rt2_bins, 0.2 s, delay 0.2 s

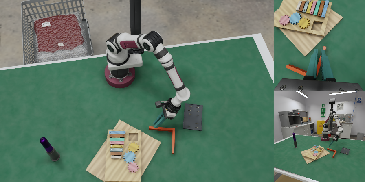R 364 135 78, 14 -49 -86, -99 0 -17, 9. Camera 978 -49 1504, -50 7 -87, 16 99 -1

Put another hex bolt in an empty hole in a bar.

0 116 164 123 158 129 111 194
